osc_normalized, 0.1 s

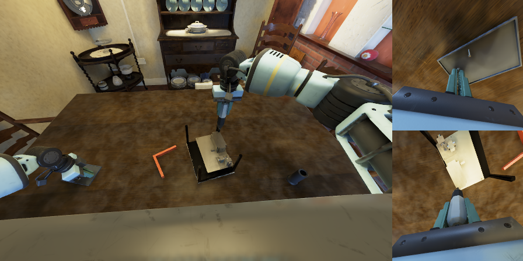R 577 -154 236, -2 1 -100, 0 100 1, 33. L 418 489 16, 8 -12 -99, 83 55 0, 5. Base. Camera 141 -5 633, 64 -4 -76, -6 -100 0

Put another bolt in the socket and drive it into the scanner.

[0.000, 0.000, 0.000, 0.000, 0.000, 0.000, 0.59, 0.001, 0.001, -0.003, 0.054, 0.034, 0.000, 0.87, 0.000, 0.000, 0.000]
